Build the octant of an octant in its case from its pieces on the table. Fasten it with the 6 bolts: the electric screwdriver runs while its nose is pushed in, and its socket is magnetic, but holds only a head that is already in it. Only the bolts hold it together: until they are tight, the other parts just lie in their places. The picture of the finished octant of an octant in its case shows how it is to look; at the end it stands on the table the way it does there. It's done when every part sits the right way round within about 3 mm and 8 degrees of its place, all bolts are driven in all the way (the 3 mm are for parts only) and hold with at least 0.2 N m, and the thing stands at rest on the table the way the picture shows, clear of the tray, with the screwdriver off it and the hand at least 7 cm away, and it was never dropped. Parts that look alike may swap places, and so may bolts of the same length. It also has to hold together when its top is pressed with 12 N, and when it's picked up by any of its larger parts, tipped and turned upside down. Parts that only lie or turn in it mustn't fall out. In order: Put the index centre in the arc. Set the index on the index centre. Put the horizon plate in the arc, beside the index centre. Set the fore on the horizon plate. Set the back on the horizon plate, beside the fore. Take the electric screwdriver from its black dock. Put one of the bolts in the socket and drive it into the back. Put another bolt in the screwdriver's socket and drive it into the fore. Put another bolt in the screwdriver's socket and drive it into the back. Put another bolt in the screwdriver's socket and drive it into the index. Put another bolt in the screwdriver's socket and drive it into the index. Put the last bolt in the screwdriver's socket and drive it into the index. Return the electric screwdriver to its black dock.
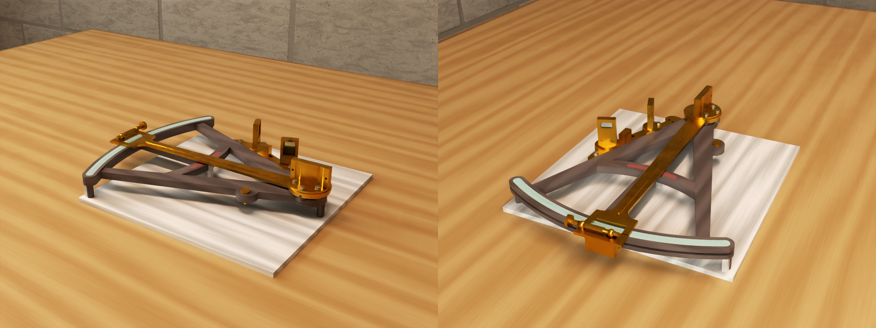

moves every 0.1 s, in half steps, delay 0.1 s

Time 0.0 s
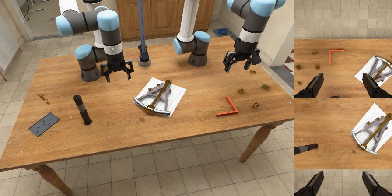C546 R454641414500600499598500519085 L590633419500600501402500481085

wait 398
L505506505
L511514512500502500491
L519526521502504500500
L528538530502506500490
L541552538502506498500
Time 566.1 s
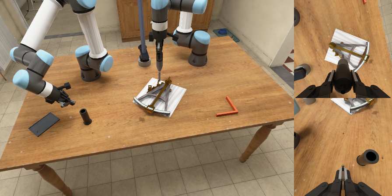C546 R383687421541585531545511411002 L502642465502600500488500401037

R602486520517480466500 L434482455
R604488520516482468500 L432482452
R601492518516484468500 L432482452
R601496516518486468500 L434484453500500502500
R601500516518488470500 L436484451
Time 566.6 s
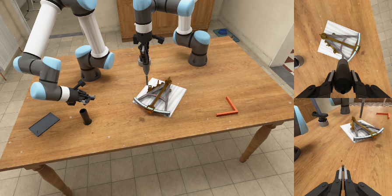C546 R408683426554568550562508422002 L485638453502600500488500401037

R600504520518490472500 L438484453
R598508519518490472500 L441490458
R597512517518492474500 L447496462
R595520515517494476500 L460502470
R589526514517496478500 L474506480
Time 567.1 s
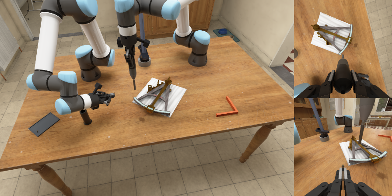C546 R439685432562540568573502432002 L467635440501600500488500401037

R579526511517496482500 L487508488
R563524509514498486500 L495506495
R546518506510500489500 L498504498
R528510504505500493500
R514504502
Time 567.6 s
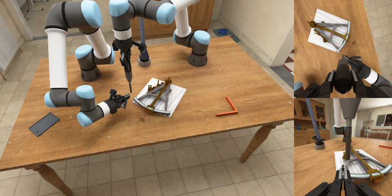C546 R458691435563522574576500435002 L463637437501600500488500401037

hold
hold
hold
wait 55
L498500502
L494506503
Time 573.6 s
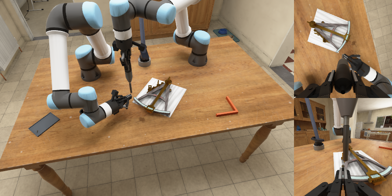C546 R460691435564520574576499435002 L463637437501600500488500401037

L492510503
L496510501
L498508502
hold
hold
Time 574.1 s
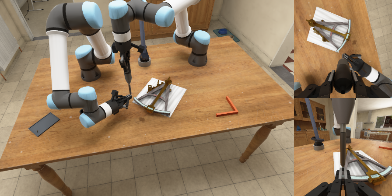C546 R460691435564520574576499435002 L461640437501600500488500401037

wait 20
L500500498
L500502498
L500502498500506500500
L500500500500522500500
R500498500 L500498500500532500500
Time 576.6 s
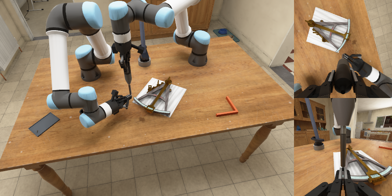C546 R460691435564520574576499435002 L461641437501600500483500401037

L500498500500536500500
L500500500500536502500
L500500500500536502500
L500500500500536500500
L500500500500536500500
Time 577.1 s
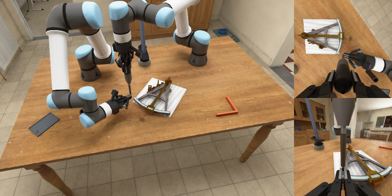C546 R460691435564521574576499435002 L462641437501600500451500413037

L500500500500536500500
L500500500500536500500
L500500500500536500500
L500500498500536500500
L500500498500536500500
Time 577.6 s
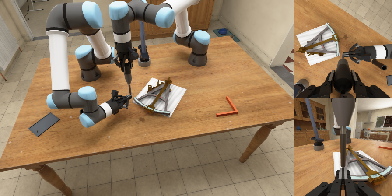C546 R460691435564521574576499435002 L462641437500600500424500435037

L500500498500536500500
L500498500498534500500
L500500500498536502500
L500500500500536502500
L500500498500536500500
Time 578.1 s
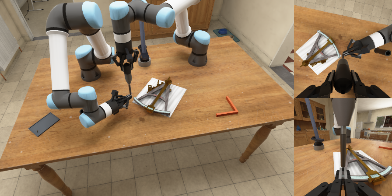C546 R460691435564521574576499435002 L462641437500600500406500465037

L500500500498528500500
L500502500498514500500
hold
hold
R500498500 L500502500
hold
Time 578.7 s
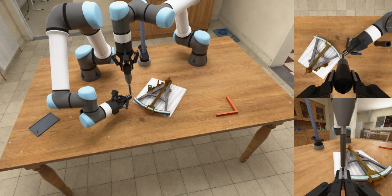C546 R460691435564521574576499435002 L462641437500600500402500481037

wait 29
L500500500
L500498500
L500496500500492500500
L500496498500476500500
L500498500500466500500
L500498500498464500500
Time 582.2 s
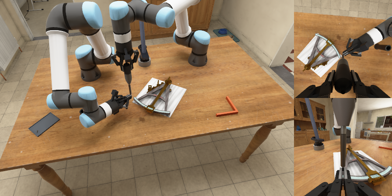C546 R460691435564520574576499435002 L462641437500600501405500469037

L500498500498466500500
L500498498500466500500
L500498500500464500500
L500498500498464500500
L500498500498464500500
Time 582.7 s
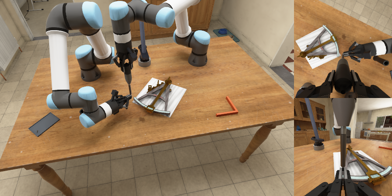C546 R460691435564520574576499435002 L462641437500600500421500439037

L500498498500464500500
L500498500500464500500
L500498500498464500500
L500498500498466500500
L500498500500464500500
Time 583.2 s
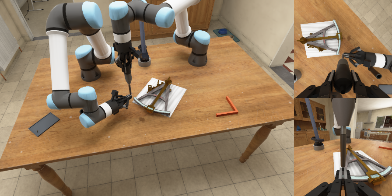C546 R460691435564520574576499435002 L462641437501600500447501416037

L500498500500464500500
L500498500498464500500
L500498500498464500500
L500498500500464500500
L500498498500474500500
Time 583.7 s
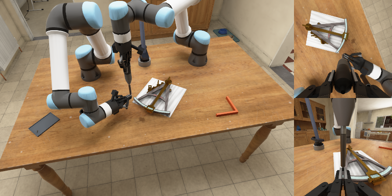C546 R460691435564520574576499435002 L462641437501600500479500402037

L500500500500488500500
L500502500
hold
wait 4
R500498500502500498500
hold
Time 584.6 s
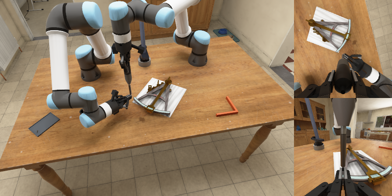C546 R460691435564521574576499435002 L462641437501600501488501401037

hold
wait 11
L500498500
L500498500498502500500
L500498500498514500500
L500498500500528500500
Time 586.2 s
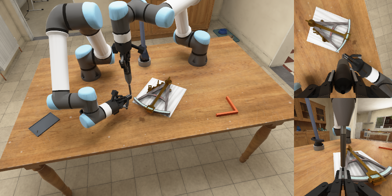C546 R460691435564520575576499435002 L462641437501600500485500401037

L500498498500534500500
L498498500500536500500
L498498500500536500500
R500500500 L498498500498536500500
L500498500500536502500
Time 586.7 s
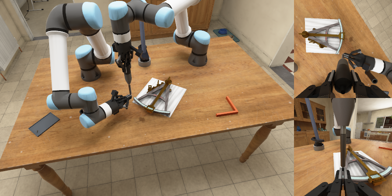C546 R460691435564519575576499435002 L461641437501600500454501411037

L500498500500536502500
L500498500500536500500
L500498500500536500500
L500498500500536500500
L500498500500536500500
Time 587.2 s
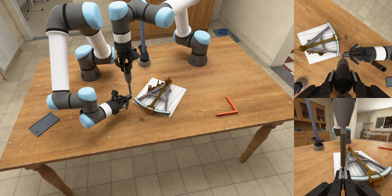C546 R460691435564519575576499435002 L461641437501600500426501433037

L500498500500536500500
L500498500500536502500
L498498500500536500500
L498496500500534500500
L498496500500534502500
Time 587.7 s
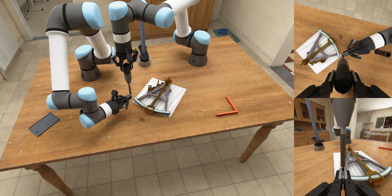C546 R460691435564519575576499435002 L461641437501600500407501462037

L500496500500534502500
L498498500500522500500
L500500500
hold
L500500500
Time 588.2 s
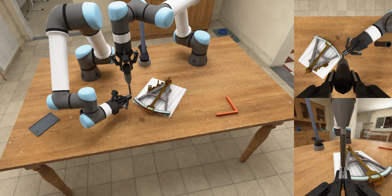C546 R460691435564519575576499435002 L461641437501600500402501481037

hold
hold
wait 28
R500502500500500500514
R500502500500500500508
R500500500
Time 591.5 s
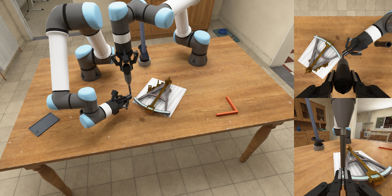C546 R460691435564519575576499435019 L461641437501600500402501481037

hold
hold
hold
hold
hold
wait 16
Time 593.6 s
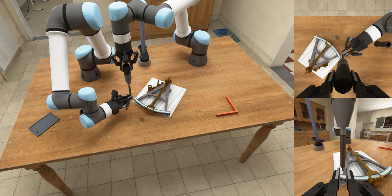C546 R460691435564519575576499435014 L461641437501600500402501481037

hold
hold
hold
hold
hold
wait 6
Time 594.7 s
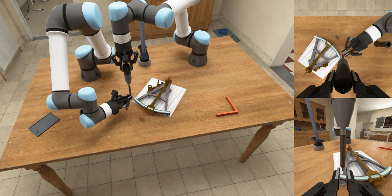C546 R460691435564519575576499435014 L461641437501600500402501481037

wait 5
R498500498
R495500495
R487498490496500499500
R476494487490500499500
R461492487484498496500 L502496500
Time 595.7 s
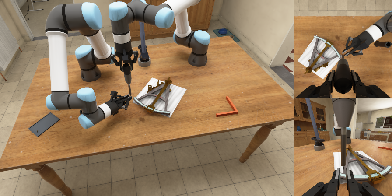C546 R458691434564520574576498435014 L461641437501600500402501481037

R443490488475496495500 L504492501
R429486490463494493500 L509488505
R418486495453490492500 L520488515
R411490502448488495500 L537490525
R409494504446488497500 L552490535
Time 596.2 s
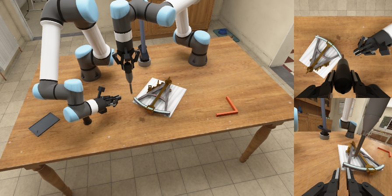C546 R441688431562537569578475443014 L464640438501600500402501481037

R407496501445486501500 L565492545
R406500497447486505500 L576500553
R402502493448484509500 L583506556
R400504490452484514500 L585508558
R403506487453484518500 L585510556
